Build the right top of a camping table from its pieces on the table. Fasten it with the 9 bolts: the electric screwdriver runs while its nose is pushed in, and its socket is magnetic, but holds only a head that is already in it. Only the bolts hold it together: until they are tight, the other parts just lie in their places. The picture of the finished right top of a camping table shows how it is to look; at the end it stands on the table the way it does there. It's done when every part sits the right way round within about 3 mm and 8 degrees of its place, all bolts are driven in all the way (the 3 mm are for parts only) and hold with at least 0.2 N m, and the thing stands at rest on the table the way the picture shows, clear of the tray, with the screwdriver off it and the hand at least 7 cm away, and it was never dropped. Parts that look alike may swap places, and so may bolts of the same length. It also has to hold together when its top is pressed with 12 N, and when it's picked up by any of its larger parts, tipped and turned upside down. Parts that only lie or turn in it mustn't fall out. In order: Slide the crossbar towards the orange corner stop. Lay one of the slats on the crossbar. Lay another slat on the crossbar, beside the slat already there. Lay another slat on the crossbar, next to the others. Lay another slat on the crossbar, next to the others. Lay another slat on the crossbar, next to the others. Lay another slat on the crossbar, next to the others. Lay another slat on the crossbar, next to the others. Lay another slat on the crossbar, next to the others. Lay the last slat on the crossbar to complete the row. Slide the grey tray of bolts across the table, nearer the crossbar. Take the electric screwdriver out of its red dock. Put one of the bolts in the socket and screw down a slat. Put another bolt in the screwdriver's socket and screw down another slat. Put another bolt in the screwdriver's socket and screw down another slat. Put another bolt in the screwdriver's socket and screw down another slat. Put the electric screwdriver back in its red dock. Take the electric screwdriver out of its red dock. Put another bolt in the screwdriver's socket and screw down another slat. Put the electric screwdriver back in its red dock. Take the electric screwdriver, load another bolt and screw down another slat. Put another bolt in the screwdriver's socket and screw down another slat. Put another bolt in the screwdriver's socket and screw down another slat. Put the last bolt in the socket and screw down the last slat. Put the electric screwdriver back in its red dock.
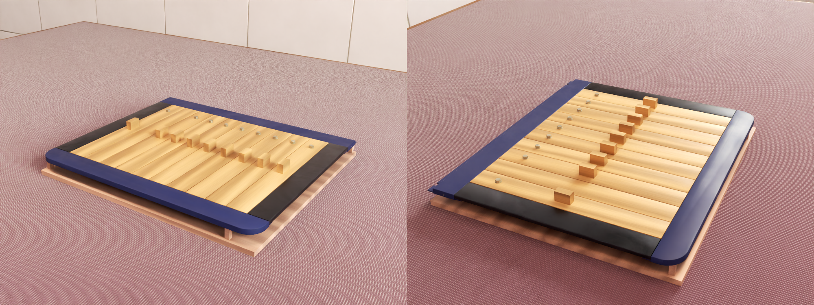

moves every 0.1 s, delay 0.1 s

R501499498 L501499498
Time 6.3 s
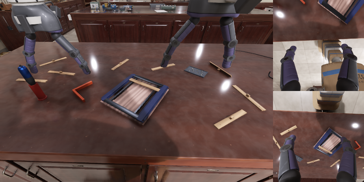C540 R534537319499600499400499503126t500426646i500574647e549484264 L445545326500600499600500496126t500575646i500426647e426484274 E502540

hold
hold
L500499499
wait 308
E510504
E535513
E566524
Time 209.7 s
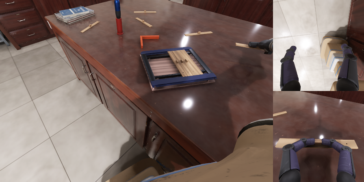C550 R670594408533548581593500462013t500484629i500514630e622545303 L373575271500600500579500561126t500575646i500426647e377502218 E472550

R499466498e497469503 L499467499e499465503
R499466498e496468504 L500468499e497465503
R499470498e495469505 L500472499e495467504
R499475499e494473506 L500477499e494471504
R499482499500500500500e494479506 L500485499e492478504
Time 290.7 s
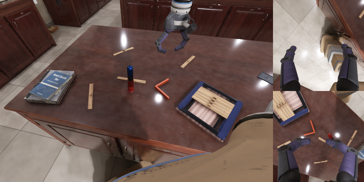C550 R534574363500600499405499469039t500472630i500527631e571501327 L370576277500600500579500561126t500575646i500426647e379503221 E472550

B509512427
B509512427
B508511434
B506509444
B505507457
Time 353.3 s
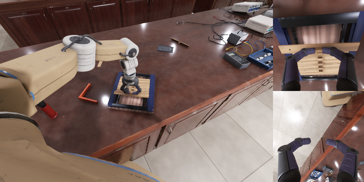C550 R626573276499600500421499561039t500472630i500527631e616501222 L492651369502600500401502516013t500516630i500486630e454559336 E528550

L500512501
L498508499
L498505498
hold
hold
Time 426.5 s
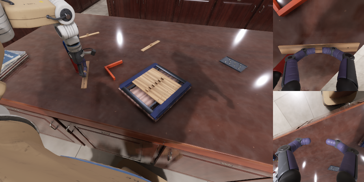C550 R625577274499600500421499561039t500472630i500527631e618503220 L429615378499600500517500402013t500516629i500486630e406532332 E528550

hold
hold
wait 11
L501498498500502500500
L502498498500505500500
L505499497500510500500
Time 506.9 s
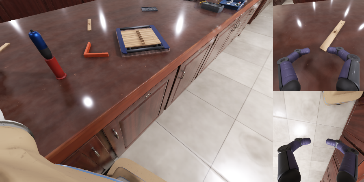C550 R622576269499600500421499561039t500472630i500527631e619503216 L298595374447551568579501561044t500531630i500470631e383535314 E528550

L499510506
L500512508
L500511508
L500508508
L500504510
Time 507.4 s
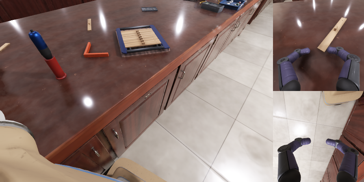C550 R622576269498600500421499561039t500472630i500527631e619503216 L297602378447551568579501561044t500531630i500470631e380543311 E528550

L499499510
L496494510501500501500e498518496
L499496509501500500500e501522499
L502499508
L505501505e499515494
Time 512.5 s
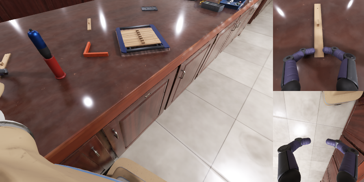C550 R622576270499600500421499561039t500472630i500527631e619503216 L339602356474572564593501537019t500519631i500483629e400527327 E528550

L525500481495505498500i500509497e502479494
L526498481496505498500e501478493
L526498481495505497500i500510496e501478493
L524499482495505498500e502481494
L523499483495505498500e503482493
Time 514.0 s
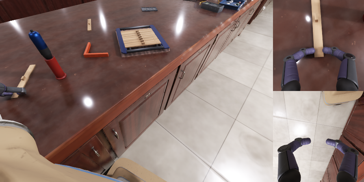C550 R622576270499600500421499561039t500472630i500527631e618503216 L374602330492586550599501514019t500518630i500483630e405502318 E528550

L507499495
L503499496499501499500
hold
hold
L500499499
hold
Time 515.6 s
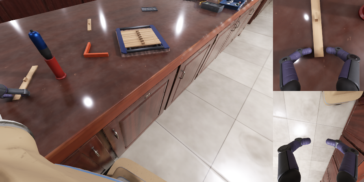C550 R622576269499600500421499561039t500472630i500527631e618503216 L376602329494587549599500513038t500528630i500473631e405502318 E528550

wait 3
L500498499
L500497499
L500494499
L500490499
L500485501
L500481505
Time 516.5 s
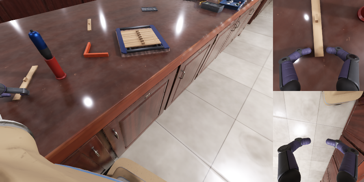C550 R622576269499600500421499561039t500472630i500527631e618503216 L376601329494587549599500513038t500528630i500473631e406501318 E528550

L499478509
L498478513
L498480514
L498484511
L499491506
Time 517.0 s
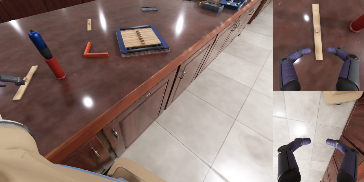C550 R622576269499600500421499561039t500472630i500527631e618503216 L376591334494587548599500513038t500528630i500473631e415496318 E528550

L499496502
hold
hold
hold
L500498499
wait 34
R500496499 L500496499
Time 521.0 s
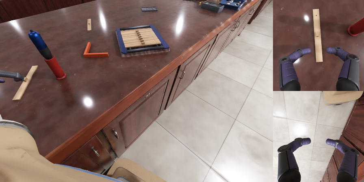C550 R622576269498600500421499561039t500472630i500527631e618503216 L375589336494587549599500513038t500528630i500473631e417495318 E528550

R500491499 L500492499e503496502
R500485499e498487502 L500486499e502492504
R500480498e498481501 L500480498e502487505
R500476498e498476501 L500475498e502483504
R500472499e497472502 L500471499e503478504
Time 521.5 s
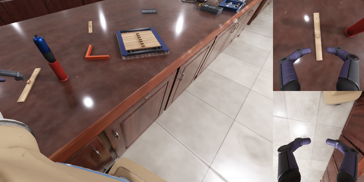C550 R623575271498600500421499561039t500472630i500527631e618502217 L376588337494587549599500513038t500528630i500473631e419497320 E528550

R500467499e497468502 L500467499e503473503
R500465499e498466502 L500465499e501470504
R500462499e500462503 L500462499e501466505
R500463499e502461503 L500462499e499465507
R500463499e505458503 L500461499e497462509
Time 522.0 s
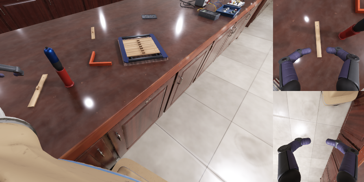C550 R624570272498600500421499561039t500472630i500527631e616500219 L377583339494587549599499512038t500528630i500473631e422497321 E528550

R500464499e507458503 L501463499e495462512
R500467499e510458504 L501466499e494463514
R500469499e512459504 L501469500e492463516
R500474500e515462504 L501473500e491466518
R500478500e516466505 L500477499e490470519
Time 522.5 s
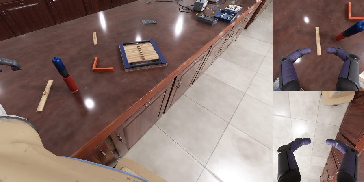C550 R625566274498600501421498561039t500472630i500527631e613496221 L378579341495587549599499512038t500528630i500473631e425495321 E528550

R500484500e517471504 L500483499e490476519
R500489499e516477504 L501489499e491482518
Re515485504 Le492489517
Re512491503 Le494493513
hold
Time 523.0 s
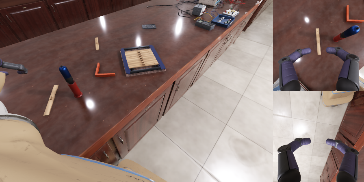C550 R626572275498600500421499561039t500472630i500527631e616501222 L379585342494587549599499513038t500528630i500473631e425501325 E528550

hold
hold
hold
hold
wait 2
L500499499500499499500
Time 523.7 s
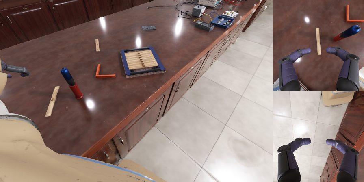C550 R626575275498600500421499561039t500472630i500527631e618502222 L379588342494587549599500513038t500528630i500473631e424502327 E528550

L499502499498497498500e502499500
L498508500496493495500t500497500i500502500e502498499
L498515503494488492500t500493498i500509497
L497522504491482490500t500489496i500516493
L496528506489477488500t500487495i500519491e502517511
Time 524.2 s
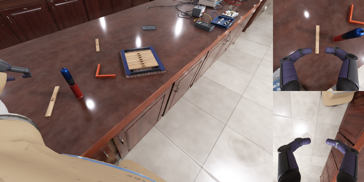C550 R626575275498600500421499561039t500472630i500527631e617502222 L378593343496591542596492526028t500523629i500478629e423503327 E528550

L496532507488474488500t500492497i500512495
L496533507488471488500t500507504i500489506
L496536508487468490500i500485508
L497537510488466492500
L497538512489464493500
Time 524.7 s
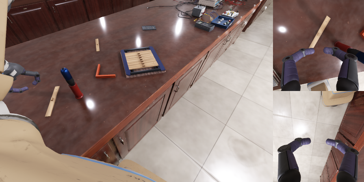C550 R626575275498600500421499561039t500472630i500527631e618502222 L376613347501599517564486576028t500523630i500479630e421516333 E528550

L498537511491464495500
L499534510492465497500
L501533510493466499500e489519502
L502530511495468500500
L502524509496472500500
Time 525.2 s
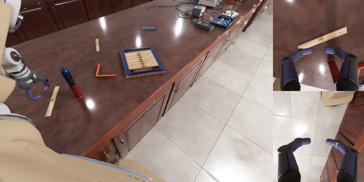C550 R626575275499600500421499561039t500472630i500527631e618502222 L376631353501600503512497599030t500524630i500477631e415526335 E528550

L502518506497478500500
L502511504499486500500
L502505501500493501500
hold
L501499499
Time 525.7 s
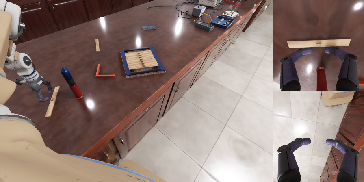C550 R626575275499600500421499561039t500472630i500527631e618502222 L377639356500600500483500599030t500524630i500477631e412532335 E528550

L500498499
hold
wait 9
L500501499
L500505499
L501511498
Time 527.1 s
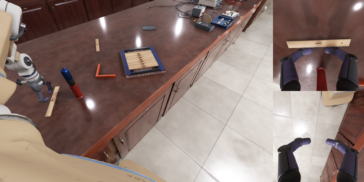C550 R626575275499600500421499561039t500472630i500527631e618502222 L377640356500600500484500599030t500524630i500477631e412532335 E528550

L501515498501500500500
L501515499
L500512499
L500508499e501512501
L501505498
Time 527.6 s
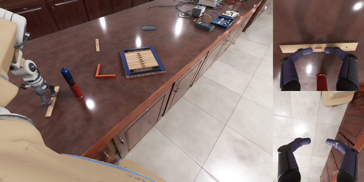C550 R626575275499600500421499561039t500472630i500527631e618502222 L377648356501600500484500599030t500524630i500477631e411538335 E528550

L501502498
hold
hold
Lt500495501i500508501
Li500509501
Li500504501
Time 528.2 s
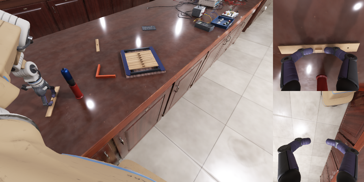C550 R626575275498600500421499561039t500472630i500527631e618502222 L377649356500600501484499599024t500521630i500481630e411540335 E528550

Lt500497500i500504500
hold
Lt500497500
Lt500497501i500499501
Lt500498499i500505498
Lt500493495i500515492
Lt500488492i500522486
Lt500489494i500519489
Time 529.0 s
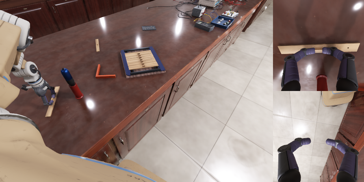C550 R626575275498600500421499561039t500472630i500527631e618502222 L377649356500600501484500599013t500516629i500486629e411541335 E528550

Li500518490
Lt500490495i500517491
Lt500491496i500516492
Li500515492
Lt500492496i500514493
Lt500493497i500513494
hold
hold
Li500512494
hold
Lt500494497
Li500511495
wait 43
Lt500494498
hold
L500498499
L500495499
L500487499t500494497
L500478499
L501469499t500495497i500510495
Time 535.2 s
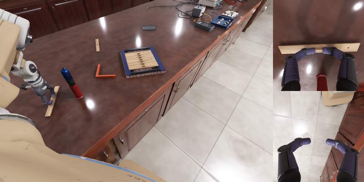C550 R626575275499600500421499561039t500472630i500527631e618502222 L377646356501600501484500599013t500516629i500487630e412537335 E528550

L500462500i500509495
L500456500t500495498
L500453499
L501453498
L501451498i500509496
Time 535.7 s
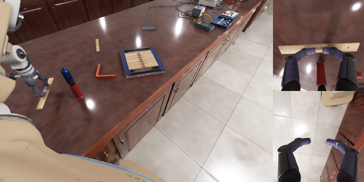C550 R626575275499600500421499561039t500472630i500527631e618502222 L377628356500600501484499599013t500516630i500487630e416524334 E528550

L501450498
L501450498i500508496
L501450498
L500451499
L500455500t500495497
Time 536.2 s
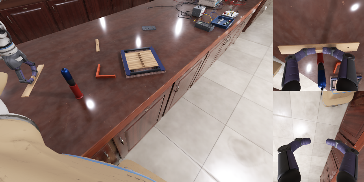C550 R626575275499600500421499561039t500472630i500527631e618502222 L377600356500600501484499599013t500516630i500487630e421505328 E528550

L500462499
L500472499i500507496
L500482499t500496498
L500491499
Li500508496
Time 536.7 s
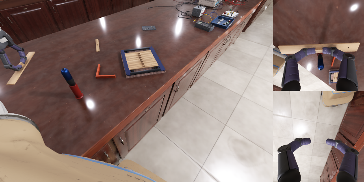C550 R626575275499600500421499561039t500472630i500527631e618502222 L377585356500600501484499599013t500516630i500487630e421499323 E528550

Lt500495498
hold
hold
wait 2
B504499499
B511497497
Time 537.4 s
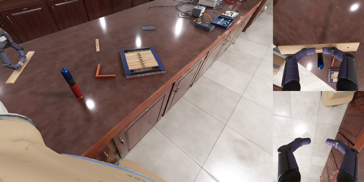C550 R626575275499600500421499561039t500472630i500527631e618502222 L377585356501600500484500599013t500516630i500487630e421499324 E528550

B519496495
R502501500 B527494493
B533492492
Lt500495497 B538491491
L500497497 B541490490
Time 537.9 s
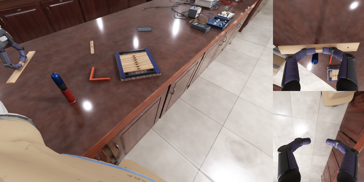C550 R626575276498600500421499561039t500472630i500527631e619502223 L378585357500600500484500599013t500516630i500487630e423499325 E528550

B544490489
B544490489
B543490489
B542490489
B537491491
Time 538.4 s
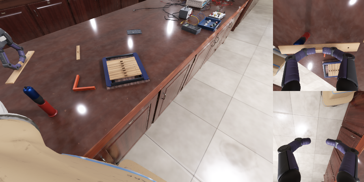C550 R626575275499600500421499561039t500472630i500527631e619502223 L377585356501600500484500599013t500516629i500487630e423499325 E528550

B529493493
B522495494
B515497496
B508498498
B505499499
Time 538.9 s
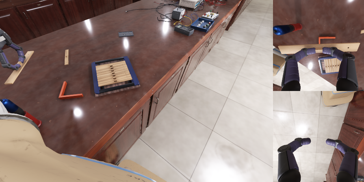C550 R625575275498600500421499561039t500472630i500527631e617502221 L377585356500600500484500599013t500516629i500487630e420498323 E528550

B509499498
B517498496
B525496494
B532495492
B536494490
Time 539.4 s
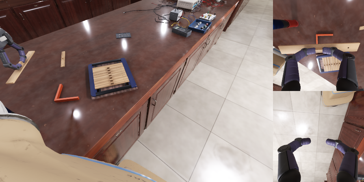C550 R626575276499600500421499561039t500472630i500527631e618502223 L378585357501600501484500599013t500516629i500487630e422499324 E528550

B540494490
B543494489
B544494489
B545493489
B542494490
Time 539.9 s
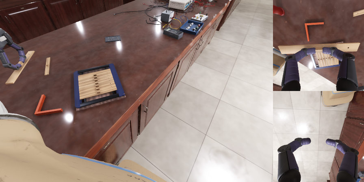C550 R626575275499600500421499561039t500472630i500527631e619502223 L377585356501600500484500599013t500516629i500487630e423499326 E528550

B538494491
B532495492
B526496493
B519498495
B511499497
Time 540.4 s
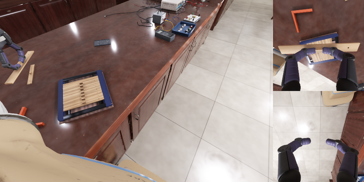C550 R625575275498600500421499561039t500472630i500527631e618502221 L377585356500600500484500599013t500516629i500487630e421498324 E528550

hold
hold
hold
hold
hold
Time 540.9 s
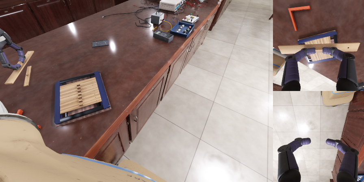C550 R626575275499600500421499561039t500472630i500527631e618502222 L377585356501600501484500599013t500516629i500487630e421499324 E528550

hold
hold
hold
hold
hold
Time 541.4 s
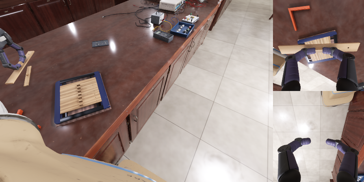C550 R626575275499600500421499561039t500472630i500527631e618502222 L377585356501600500484500599013t500516629i500487630e421499323 E528550

hold
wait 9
L503500497500502500500
L506503496501504500500
L511508495502508501500
L516512493502512501500
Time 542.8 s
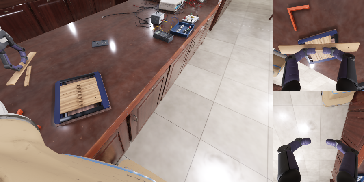C550 R626575275499600500421499561039t500472630i500527631e618502222 L379586356500600501488499599013t500516629i500487630e422499324 E528550

L522518491502517501500
L528523488503521501500
L532526486503524502500
L534527486503525502500
L532526486503525502500
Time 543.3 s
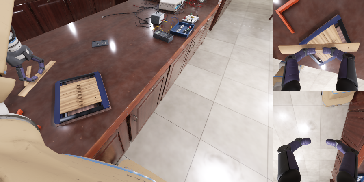C550 R626575275499600500421499561039t500472630i500527631e618502222 L392598350499600506524494597013t500516629i500487630e437504329 E528550

L530525487503524503500
L531525487503524503500
L532526487503524503500e527516502
L532527486503525503500
L532527486503525504500
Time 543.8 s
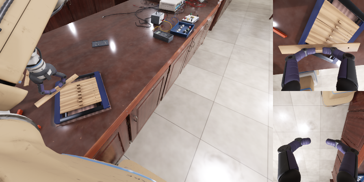C550 R625575275499600500421499561039t500472630i500527631e617502222 L408613344497599513563492577013t500516629i500487630e453513332 E528550

L531526487503524504500
L529527487503523504500
L525528488502520504500
L521528490502516503500
L515526494502511502500
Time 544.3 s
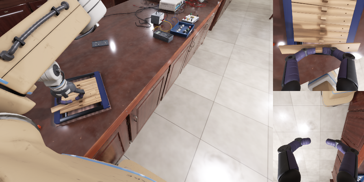C550 R625575275498600500421499561039t500472630i500527631e617502222 L424629338496598519590496543013t500516629i500487630e468528331 E528550

L509525496501507501500
L504519498501504500500
L501514499
L499508499
L499504499
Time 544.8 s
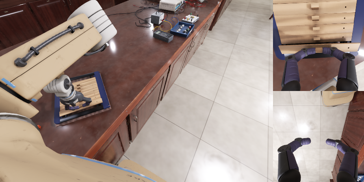C550 R625575275498600500421499561039t500472630i500527631e617502222 L426639337496598520593496536013t500516629i500487630e471538331 E528550

L499501499
hold
hold
hold
hold
L499499499
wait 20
L499500499
L499501499
